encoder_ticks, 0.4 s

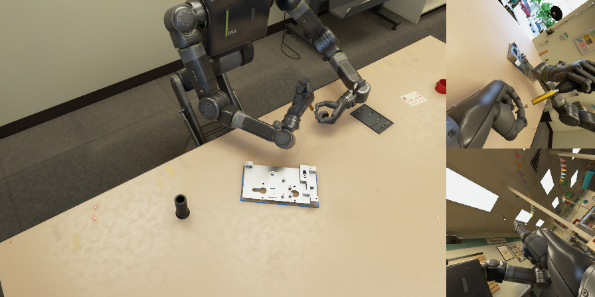R joints 35 -1 -28 62 142 -94 -10, 373 41 248, -87 32 38, 48 69 54, 0, tips 67 94 79, 21 46 83, 5 40 80, -12 36 75, -29 46 77. L joints 29 36 -33 73 122 -75 9, 418 127 70, -61 -79 -5, -76 57 31, 0, tips 18 -38 106, 19 -52 107, 7 -44 69, -10 -41 61, -21 -40 56. Torso joints 272. Base. Camera 1072 -720 1057, -54 35 -77, 54 84 0
2445,2034,1732,2756,3668,977,1932,0,67,94,79,21,46,83,5,40,80,-12,36,75,-29,46,77,2380,2454,1674,2881,3431,1191,2145,0,18,-38,106,19,-52,107,7,-44,69,-10,-41,61,-21,-40,56,272,0,0,2048

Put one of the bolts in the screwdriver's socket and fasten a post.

2446,2034,1732,2756,3668,976,1931,0,64,96,80,21,46,79,6,41,75,-12,37,71,-29,46,75,2383,2459,1667,2889,3435,1198,2150,0,18,-39,105,19,-51,107,6,-44,69,-10,-41,61,-21,-39,56,272,0,0,2048
